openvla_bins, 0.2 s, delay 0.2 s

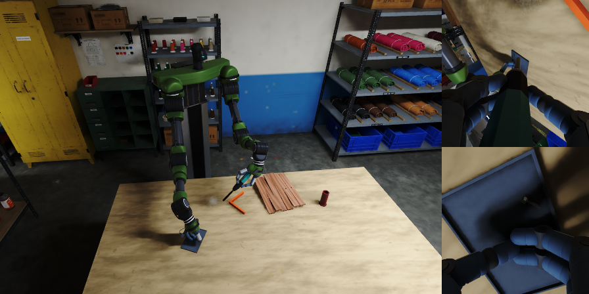R -151 516 1433, 1 82 57, -79 -34 51, 0, tips 0 -5 128, 12 4 130, -12 4 130. L 113 210 1486, -72 69 9, 70 71 13, 18, tips 0 18 144, 12 -17 146, -12 -17 146. Base. Camera 2000, -1 -82 -57

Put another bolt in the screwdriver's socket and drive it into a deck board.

128 128 128 128 128 128 0 128 128 128 128 128 128 128 128 128 128 128 128 128 128 128 6 128 128 128 128 128 128 128 128 128 128 128 128
